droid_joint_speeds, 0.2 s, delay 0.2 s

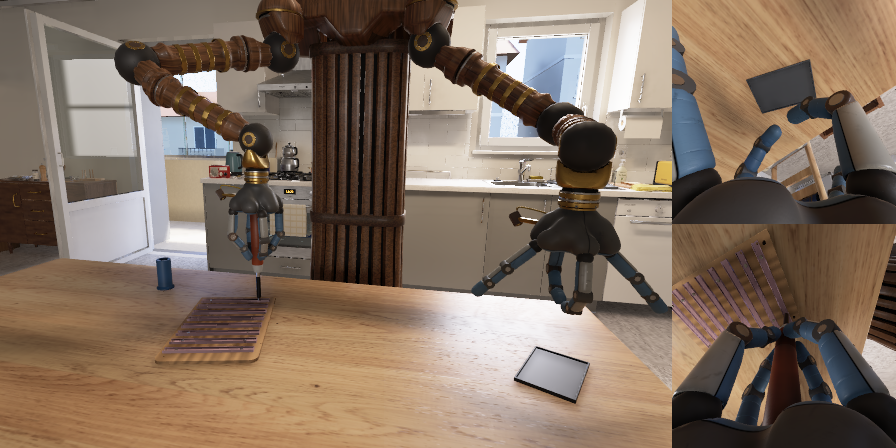R joints 43 81 -127 120 60 -65 -40, 494 -159 140, 3 -2 -100, -60 80 -3, 20, tips 0 -20 179, 20 -8 178, 8 20 176, -18 7 176. L joints 71 57 -93 85 58 -85 16, 652 500 130, 0 -1 -100, -100 0 0, 19, tips 0 19 163, 146 0 158, 0 -19 163, -146 0 158. Torso joints 496. Base. Camera 1362 241 408, -96 -21 -20, -22 98 1

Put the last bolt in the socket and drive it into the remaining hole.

[0.00, -0.01, 0.01, 0.02, -0.03, 0.00, 0.03, 0.97, 0.000, 0.000, 0.000, 0.000, 0.000, 0.000, 0.000, 0.000, 0.000, 0.000, 0.000, 0.000, 0.00, 0.00, 0.00, 0.00, 0.00, 0.00, 0.00, 0.90, 0.000, 0.000, 0.000, 0.000, 0.000, 0.000, 0.000, 0.000, 0.000, 0.000, 0.000, 0.000, 0.000, 0.000, 0.000, 0.00]
